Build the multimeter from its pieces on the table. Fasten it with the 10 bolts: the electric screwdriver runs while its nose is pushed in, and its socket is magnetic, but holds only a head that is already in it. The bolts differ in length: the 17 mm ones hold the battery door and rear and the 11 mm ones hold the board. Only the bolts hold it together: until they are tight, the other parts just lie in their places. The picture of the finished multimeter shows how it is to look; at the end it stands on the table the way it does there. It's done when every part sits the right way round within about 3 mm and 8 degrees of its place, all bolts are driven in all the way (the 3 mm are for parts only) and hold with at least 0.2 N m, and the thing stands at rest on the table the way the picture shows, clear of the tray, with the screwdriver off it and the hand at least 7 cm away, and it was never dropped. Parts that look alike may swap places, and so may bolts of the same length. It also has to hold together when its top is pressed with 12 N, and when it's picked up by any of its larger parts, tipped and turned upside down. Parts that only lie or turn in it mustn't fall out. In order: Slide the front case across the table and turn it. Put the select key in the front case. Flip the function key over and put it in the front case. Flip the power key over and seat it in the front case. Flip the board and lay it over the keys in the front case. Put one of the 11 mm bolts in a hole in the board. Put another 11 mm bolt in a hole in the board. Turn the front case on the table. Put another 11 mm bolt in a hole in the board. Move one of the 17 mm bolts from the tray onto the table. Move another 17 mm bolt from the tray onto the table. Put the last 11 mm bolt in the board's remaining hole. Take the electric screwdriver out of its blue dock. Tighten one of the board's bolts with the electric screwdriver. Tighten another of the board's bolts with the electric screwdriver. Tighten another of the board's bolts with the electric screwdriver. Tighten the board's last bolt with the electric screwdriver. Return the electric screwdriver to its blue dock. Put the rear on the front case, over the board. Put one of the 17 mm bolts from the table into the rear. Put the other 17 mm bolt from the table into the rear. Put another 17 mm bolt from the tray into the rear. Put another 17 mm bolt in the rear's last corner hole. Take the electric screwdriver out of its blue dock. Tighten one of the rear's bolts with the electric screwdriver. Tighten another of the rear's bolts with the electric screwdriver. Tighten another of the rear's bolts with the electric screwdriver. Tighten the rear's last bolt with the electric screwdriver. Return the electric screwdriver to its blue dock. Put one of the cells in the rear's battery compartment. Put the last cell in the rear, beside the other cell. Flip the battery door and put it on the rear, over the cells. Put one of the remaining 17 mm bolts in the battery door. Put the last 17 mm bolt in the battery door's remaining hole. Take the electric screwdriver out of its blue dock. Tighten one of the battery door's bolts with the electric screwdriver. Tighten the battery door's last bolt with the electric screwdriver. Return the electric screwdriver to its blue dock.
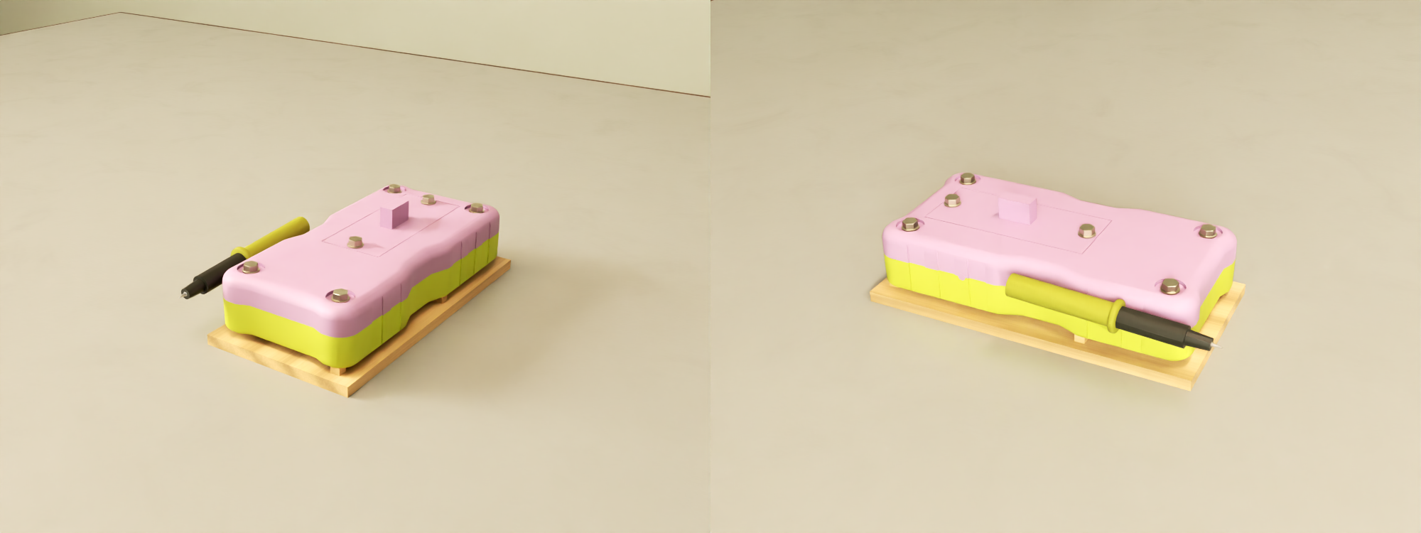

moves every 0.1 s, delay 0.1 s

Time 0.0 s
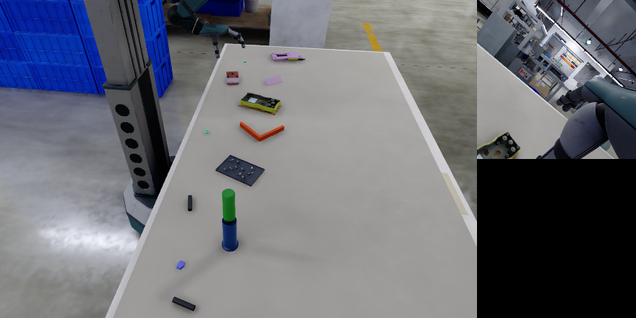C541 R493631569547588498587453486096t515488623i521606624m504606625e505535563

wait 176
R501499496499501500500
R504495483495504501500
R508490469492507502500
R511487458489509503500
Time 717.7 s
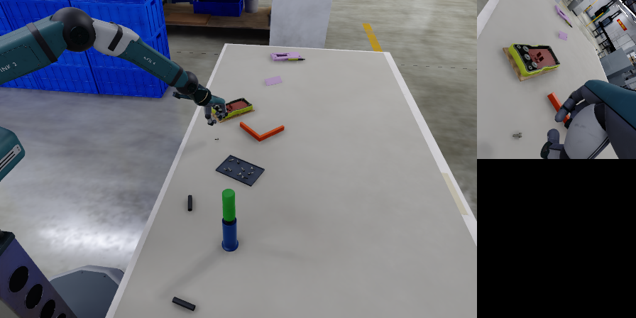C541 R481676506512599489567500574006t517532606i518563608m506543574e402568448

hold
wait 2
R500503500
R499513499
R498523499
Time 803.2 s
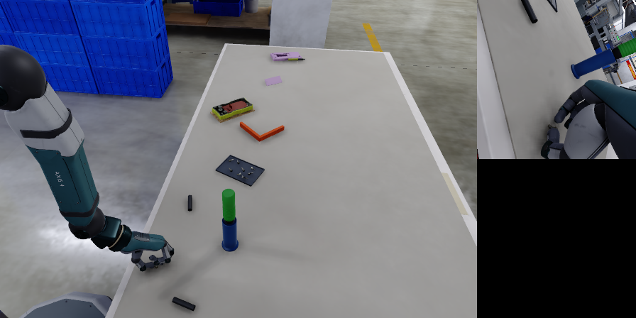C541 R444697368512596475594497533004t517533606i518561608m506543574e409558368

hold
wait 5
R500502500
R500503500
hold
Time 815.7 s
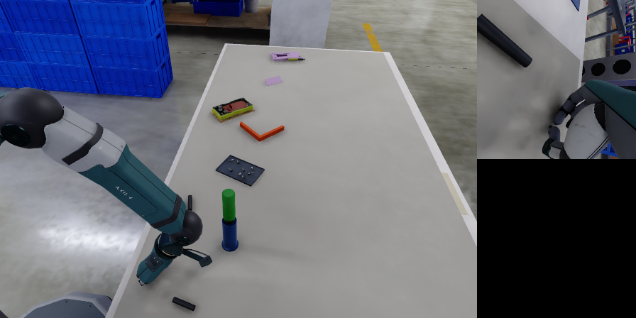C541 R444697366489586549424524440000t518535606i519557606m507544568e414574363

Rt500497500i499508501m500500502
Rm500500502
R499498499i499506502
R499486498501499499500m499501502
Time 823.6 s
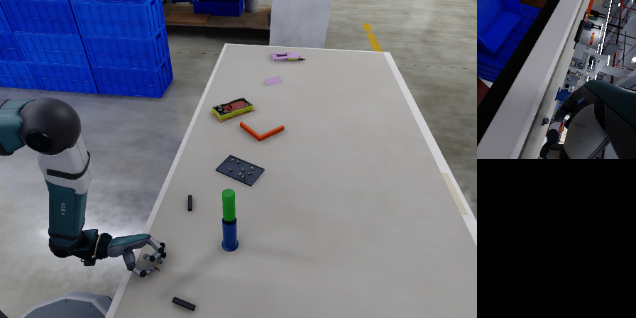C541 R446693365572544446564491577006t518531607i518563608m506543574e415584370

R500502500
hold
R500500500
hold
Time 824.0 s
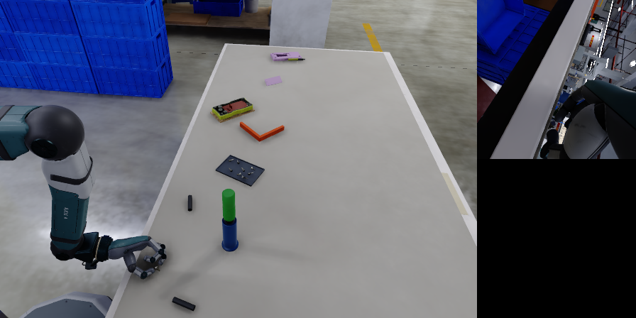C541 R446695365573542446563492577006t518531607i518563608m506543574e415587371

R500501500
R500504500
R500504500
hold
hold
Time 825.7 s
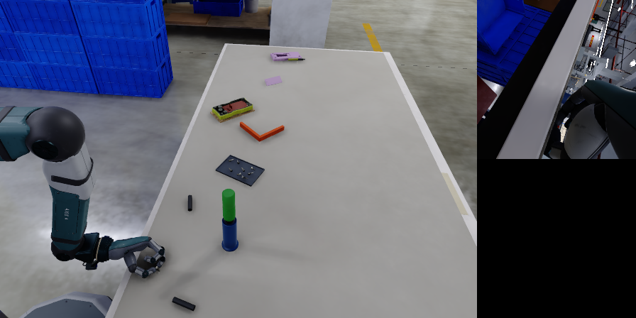C541 R446696365573542446563492577000t516535606i519556608m507543574e415587371

Rt501503499i500497499m500500497
Ri500497500m500500497
Rm500500497
Rt501503499i500497499m500500497
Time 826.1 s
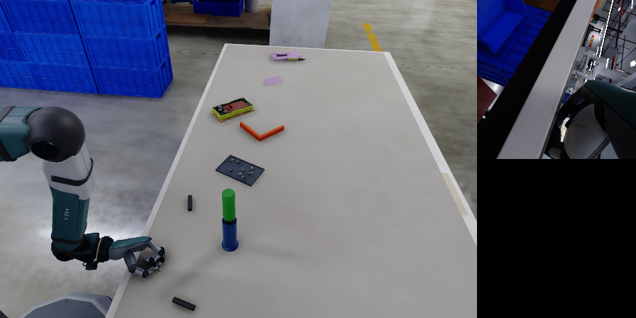C541 R446696365573542446563492577000t517536605i519554607m507543571e415587371

Rm500500497
Rm500500497
Ri501497499m500500497
Rm500501498
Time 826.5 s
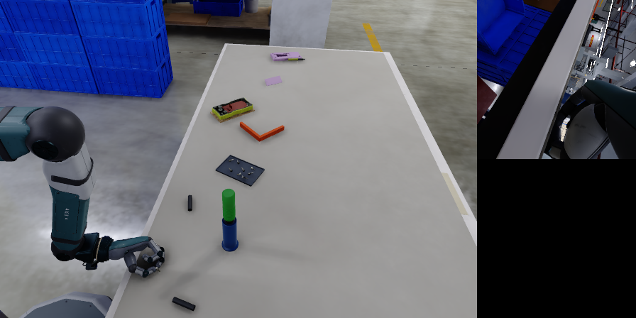C541 R446696365573542446563492577000t517537605i519553607m507543566e415587371

Rm500501498
R500501500500500500500i500497499
hold
Rm500500501
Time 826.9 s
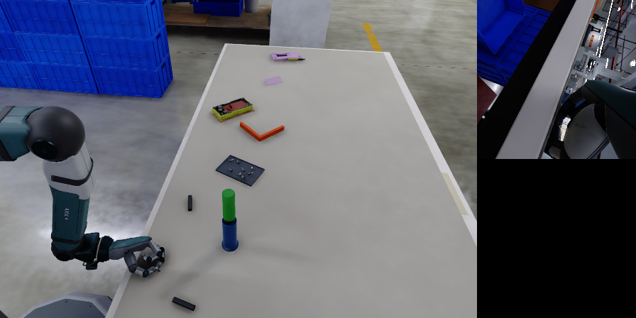C541 R446696365573542446563492577000t517537605i519553607m507544564e415587371

hold
Rt501502500
hold
R500499499
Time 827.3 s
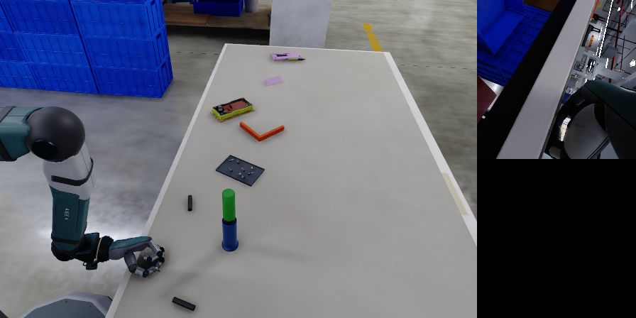C541 R446696365573542446563492577000t517537605i519553607m507544565e415587371

R500492499
R500484500501500500500t501503499i501497499
R499483500506502503500t500503499
R500487499511504506500
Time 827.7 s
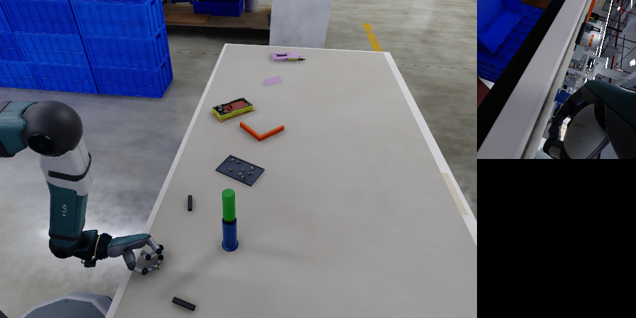C541 R446692365572543446563491577000t518537606i519552608m507544565e415584371

R501492499514506508500i500497498
R501495499515507508500
R500496499515508508500
R501496499515508508500
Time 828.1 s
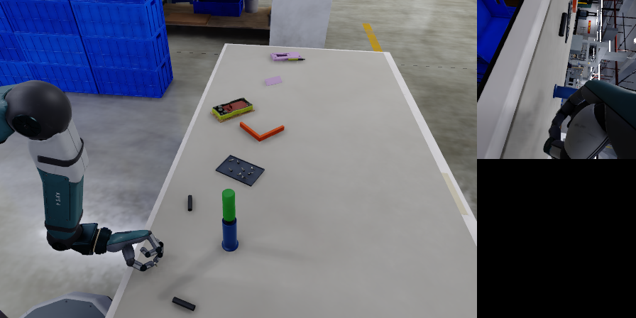C541 R445690365562561451571483568000t517537606i519552608m507544565e414574370

R501497499515508508500
R501497500514509508500
R501497500514509508500
R501497500514509508500
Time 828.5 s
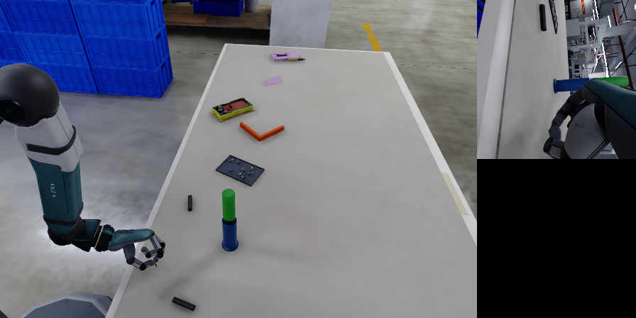C541 R445689365549577459581479555000t517537606i519552607m507544565e412566368

R500497499514510508500
R500497499514510508500
R501497499513511508500
R501497499513511508500
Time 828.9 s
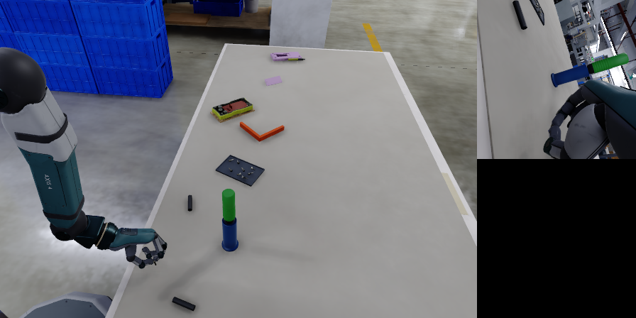C541 R445688365534589469590478539000t517537606i519552607m507544565e410559367

R501497498513511507500
R501498498512512507500
R500498499512512508500
R501498499512512508500
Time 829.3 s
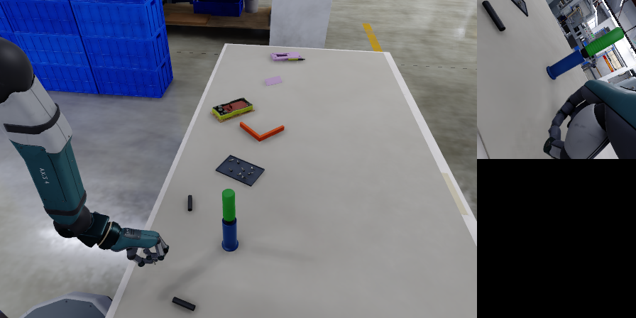C541 R445688365521596482597483519000t517537606i519552607m507544565e407554365

R501498499512513507500
R501498498511512507500
R500498498509511506500
R500499499507508505500
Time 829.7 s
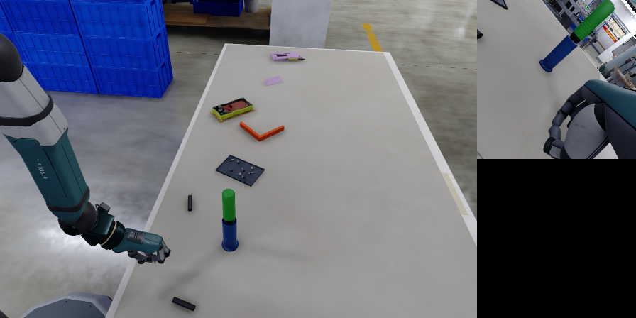C541 R445687365510599494599490502000t517537606i519552607m507544565e405549364

R500499500504505503500
hold
hold
hold
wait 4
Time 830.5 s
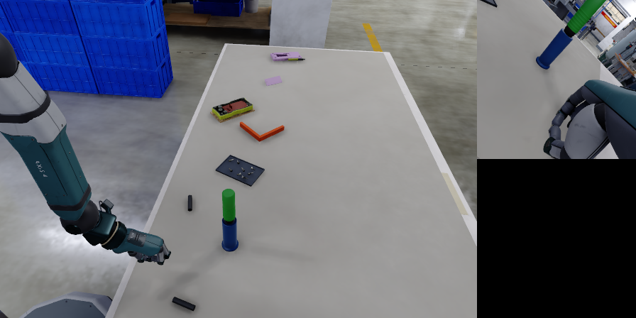C541 R444687365505600501600495493000t517537606i519552607m507544565e405548364

R500498500t500502499m500500501
R501485503500499499500
R503474508500498499500t500501500i500498499m500500502
R508477525500494499500m500499503
R515489541500490499500i500499499m500499503
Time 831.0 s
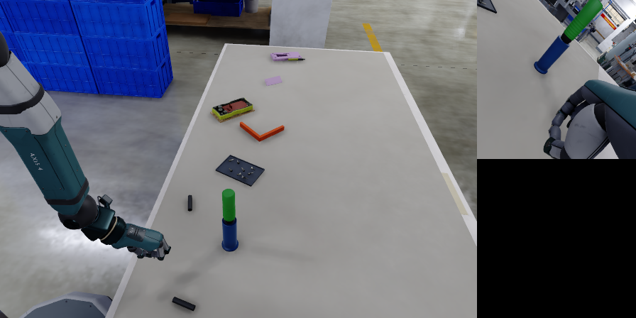C541 R445682367506600501600494495000t517537606i519552607m507544566e402543365

R519498550500488499500t500501500m500500503
R520500552500488499500
R519499553500489499500i500499500m499500502
R518499554501489499500
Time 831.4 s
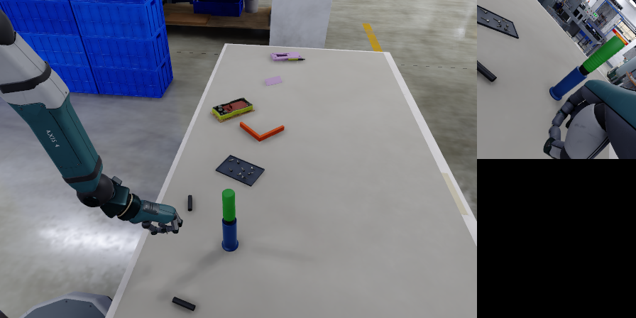C541 R451679382507600501599493508000t517537606i519553608m507544569e401542375

R518500554501490499500m500500502
R518501553501490499500
R518500553501490498500
R518499553501491498500
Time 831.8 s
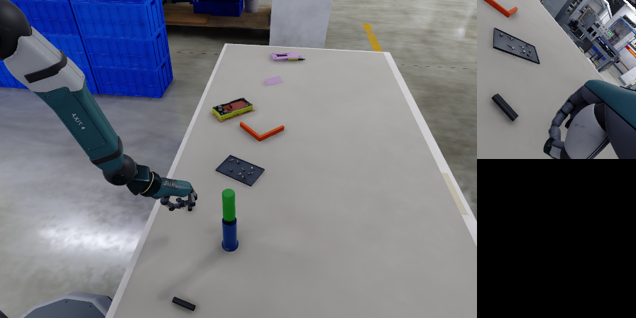C541 R460679406508600503597492525000t517537607i519553608m507543571e401546387

R518499553501492499500
R518500553501492499500
R518500553501492498500
R518499553501493498500
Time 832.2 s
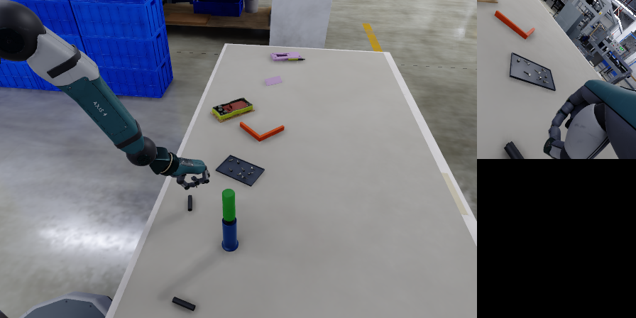C541 R468679428509599504593490536000t517537607i519553608m507544571e401551396

R518499552501493499500
R518499552501493499500
R518499551501494498500
R517500551501494498500
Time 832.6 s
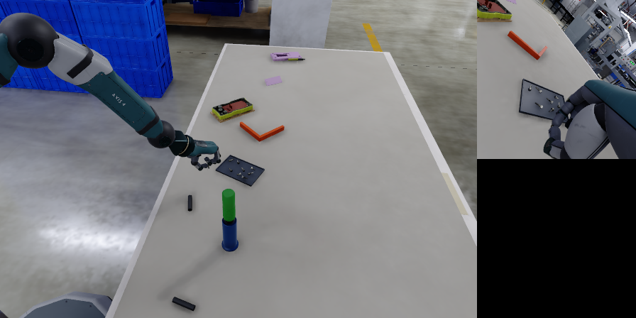C541 R475679446510599506589489545000t517537607i519553608m507544572e401559405

R517500549501495499500
R515500544501496499500
R509500527
R504500510501499499500
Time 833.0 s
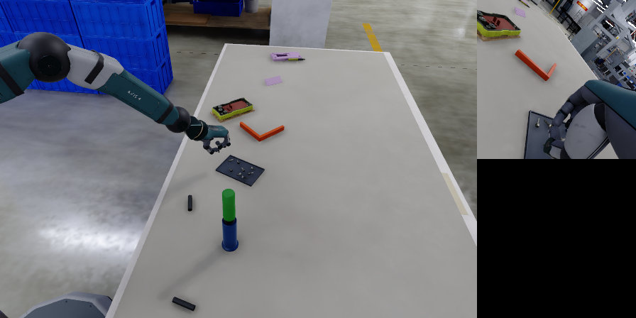C541 R483679467511599507585487551000t517537607i519553608m507544572e401571412

hold
hold
R499500500
B503500500
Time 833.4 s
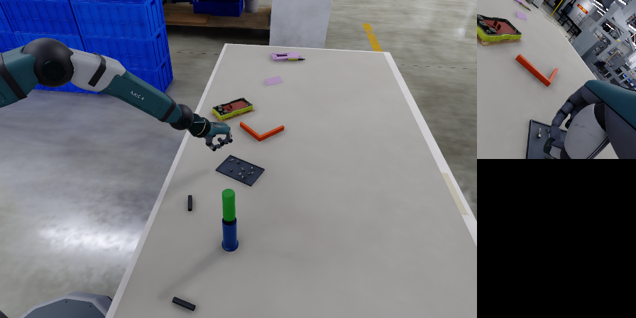C541 R485679472511599508584486553000t517537607i519553608m507544572e401573413

B510500500
B521500500
B532500500
B541500500
